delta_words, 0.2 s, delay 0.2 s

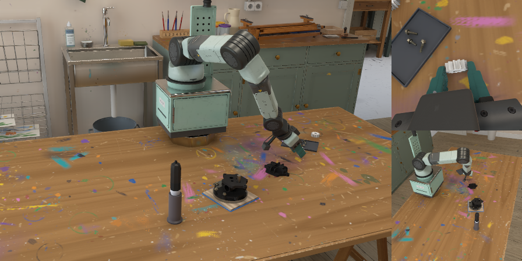R 437 750 1591, 59 74 33, 44 6 -90, 36. Camera 775, 1 39 92, 100 -4 0

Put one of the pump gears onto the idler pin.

R left 3 up 25 near 6 tipnear 1 tipleft 3 close 9
